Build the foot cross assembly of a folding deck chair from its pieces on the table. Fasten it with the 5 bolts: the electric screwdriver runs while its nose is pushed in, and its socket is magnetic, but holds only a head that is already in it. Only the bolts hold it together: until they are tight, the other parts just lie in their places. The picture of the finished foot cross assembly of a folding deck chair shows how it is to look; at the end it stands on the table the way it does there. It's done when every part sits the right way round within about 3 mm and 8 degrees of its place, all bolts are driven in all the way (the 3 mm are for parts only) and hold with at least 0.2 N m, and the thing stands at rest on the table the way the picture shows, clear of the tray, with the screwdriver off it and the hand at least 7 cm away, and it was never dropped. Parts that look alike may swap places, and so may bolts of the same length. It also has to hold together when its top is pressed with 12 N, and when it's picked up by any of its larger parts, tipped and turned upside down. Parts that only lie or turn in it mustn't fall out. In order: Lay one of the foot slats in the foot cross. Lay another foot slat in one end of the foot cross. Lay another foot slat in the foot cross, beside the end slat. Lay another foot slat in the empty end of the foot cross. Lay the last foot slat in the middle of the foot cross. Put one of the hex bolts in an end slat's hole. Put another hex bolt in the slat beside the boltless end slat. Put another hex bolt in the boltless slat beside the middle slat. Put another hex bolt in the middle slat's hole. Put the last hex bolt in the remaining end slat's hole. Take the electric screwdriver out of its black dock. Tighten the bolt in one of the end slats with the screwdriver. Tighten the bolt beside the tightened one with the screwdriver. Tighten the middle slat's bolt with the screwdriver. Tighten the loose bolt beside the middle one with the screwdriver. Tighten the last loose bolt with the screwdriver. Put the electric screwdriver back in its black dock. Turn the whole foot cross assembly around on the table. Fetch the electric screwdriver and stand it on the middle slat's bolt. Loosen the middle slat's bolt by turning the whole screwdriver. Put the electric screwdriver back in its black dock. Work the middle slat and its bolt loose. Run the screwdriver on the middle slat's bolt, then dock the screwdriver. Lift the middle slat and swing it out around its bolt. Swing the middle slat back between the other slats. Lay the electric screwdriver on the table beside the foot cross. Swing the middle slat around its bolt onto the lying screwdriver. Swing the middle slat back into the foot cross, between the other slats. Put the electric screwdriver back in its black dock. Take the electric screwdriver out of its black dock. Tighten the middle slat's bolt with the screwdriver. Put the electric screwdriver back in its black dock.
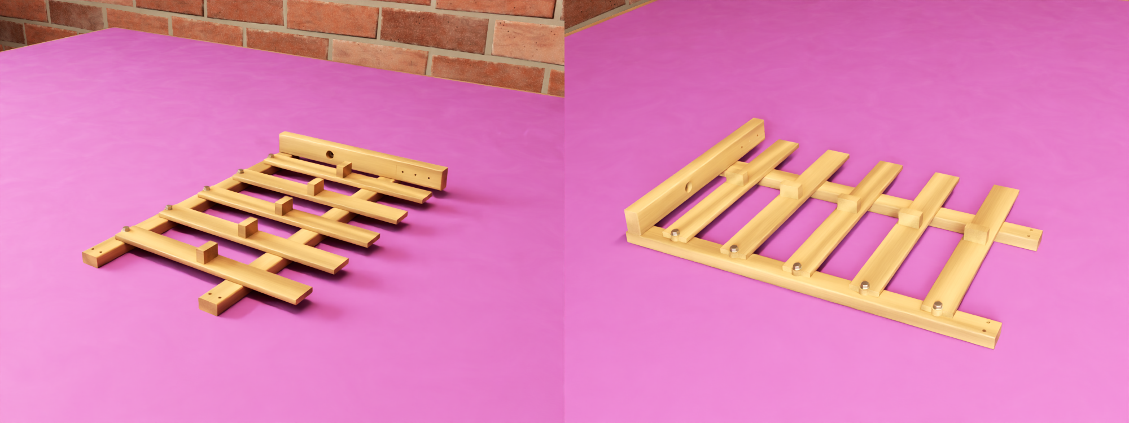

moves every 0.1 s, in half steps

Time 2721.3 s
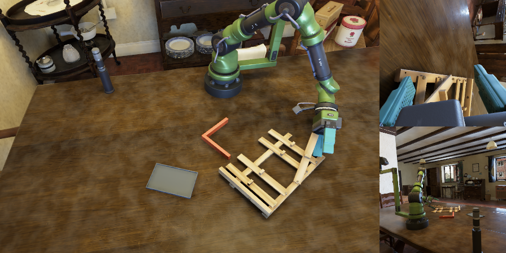C548 R604670372481550415488413451091e573577435

hold
hold
hold
hold
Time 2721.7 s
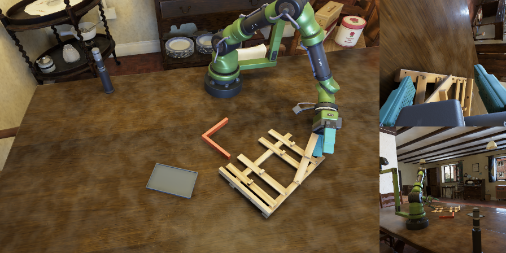C548 R604670372481550415488413451091e573577435

hold
hold
hold
hold
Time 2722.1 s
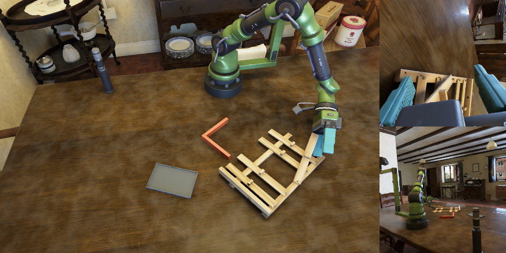C548 R604670372481550415488413451091e573577435

hold
hold
hold
hold
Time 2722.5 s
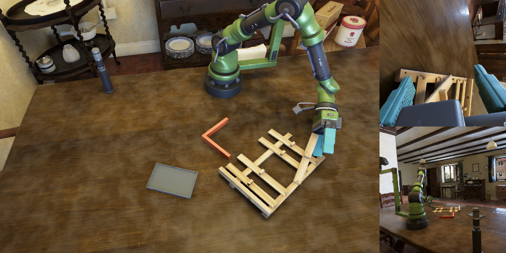C548 R604670372481550416488413451091e573577435

hold
hold
hold
hold
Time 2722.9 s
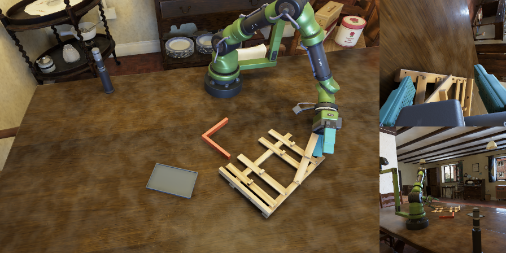C548 R604670372481550415488413451091e573577435

hold
hold
R497518494501502501500
R497518494504502502500
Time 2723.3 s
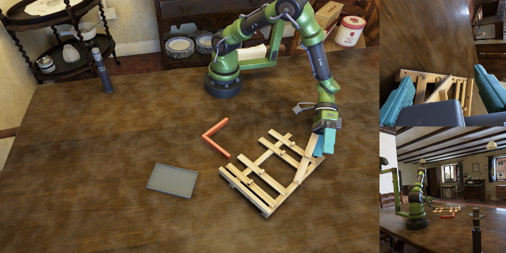C548 R604670372481550416488414451091e573577435

hold
R497518494503500500500
R496520493503500500500
R496520493503500500500
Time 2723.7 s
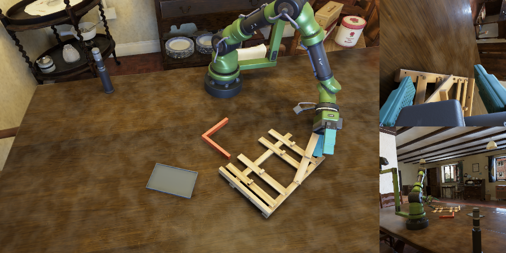C548 R604670371481552417487415449091e572577435

R496520493506500500500
R496520493
R496520493503500500500
R497520494503500500500
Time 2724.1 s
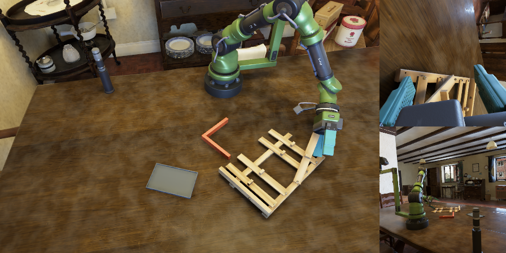C548 R604670371481555419487417447091e571577434

hold
hold
hold
hold
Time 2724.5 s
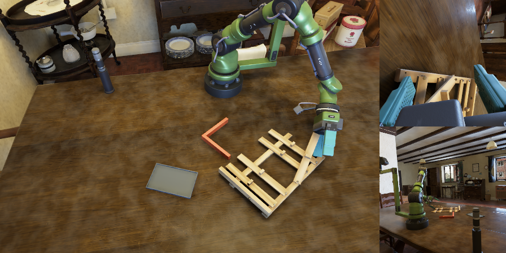C548 R604671371481556419487417446091e571576434

hold
hold
hold
hold
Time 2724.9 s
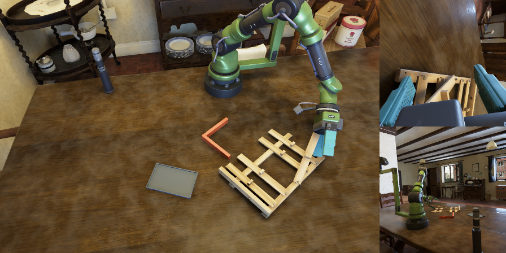C548 R604671371481556419487417446091e571576434

hold
hold
hold
hold
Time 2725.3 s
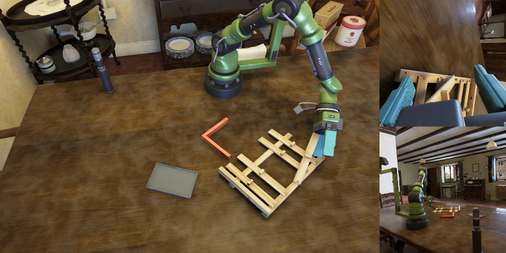C548 R604671371481556419487417446091e571576434

hold
hold
hold
hold
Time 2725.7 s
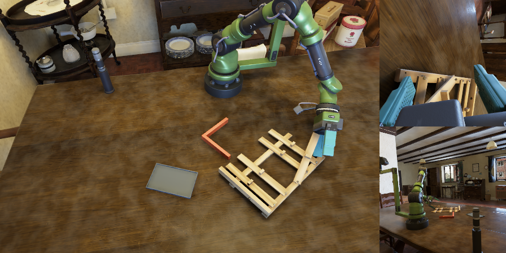C548 R604671371481556419487417446091e571576434

hold
hold
hold
hold
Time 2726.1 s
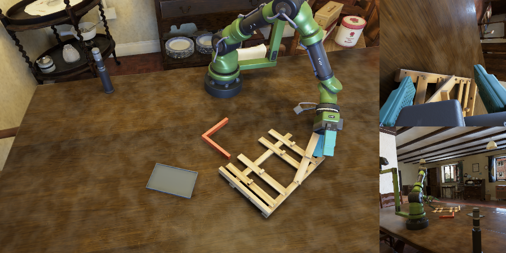C548 R604671371481556419487417446091e571576434

hold
hold
hold
hold
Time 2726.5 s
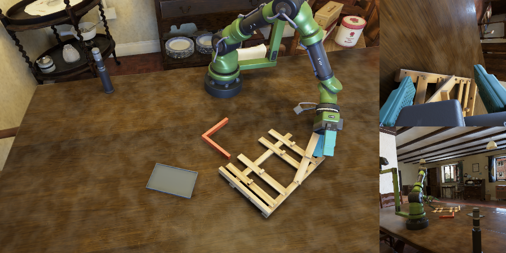C548 R604671371481556419487417446091e571576434

hold
hold
hold
hold
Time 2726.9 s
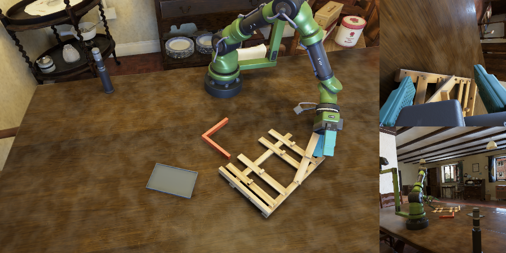C548 R604671371481556419487417446091e571576434

hold
hold
hold
hold
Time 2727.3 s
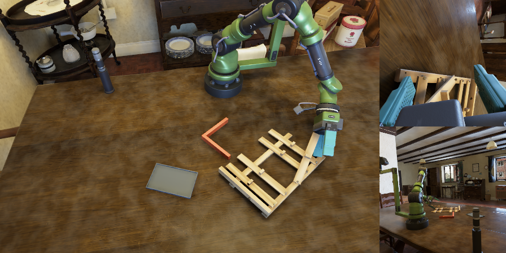C548 R604671371481556419487417446091e571576434

hold
hold
hold
hold
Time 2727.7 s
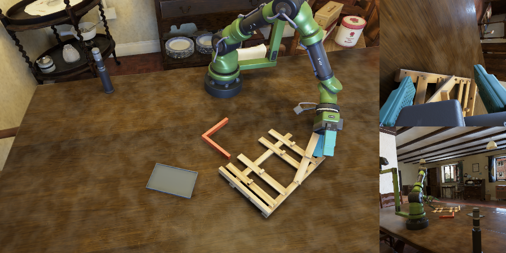C548 R604671371481556419487417446091e571576434

hold
hold
hold
hold
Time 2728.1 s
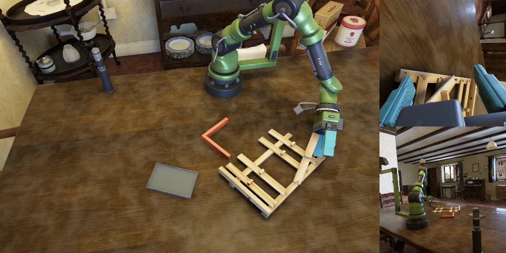C548 R604671371481556419487417446091e571576434

hold
hold
hold
hold
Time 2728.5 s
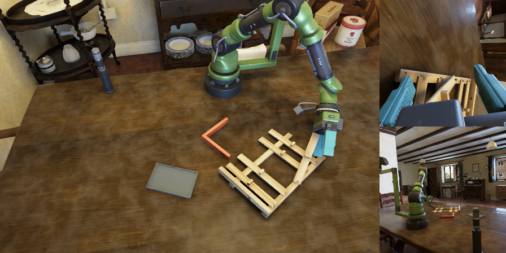C548 R604671371481556419487417446091e571576434

hold
hold
hold
hold
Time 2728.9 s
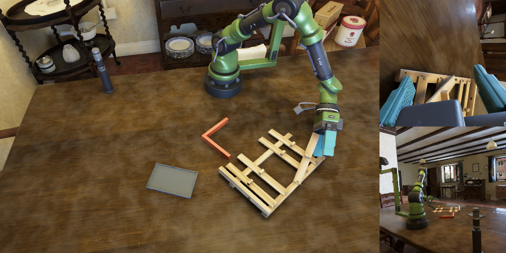C548 R604671371481556419487417446091e571576434

hold
hold
hold
hold
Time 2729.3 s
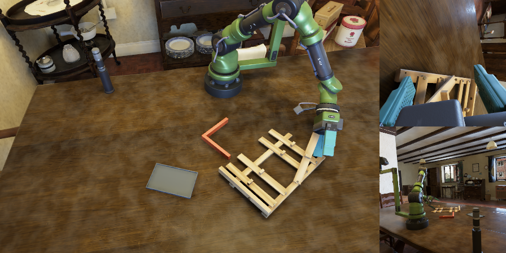C548 R604671371481556419487417446091e571576434

hold
hold
hold
hold
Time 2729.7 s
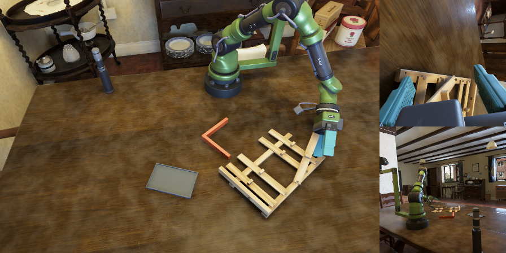C548 R604671371481556419487417446091e571576434

hold
hold
hold
hold
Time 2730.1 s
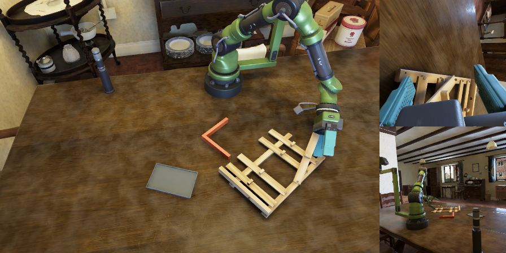C548 R604671371481556419487417446091e571576434

hold
hold
hold
hold
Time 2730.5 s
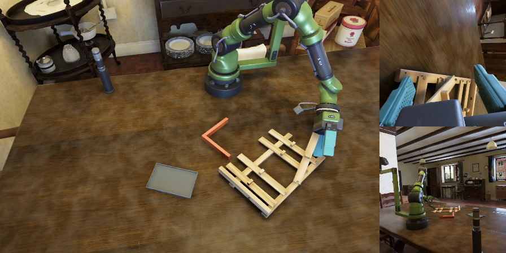C548 R604671371481556419487417446091e571576434

hold
hold
hold
hold
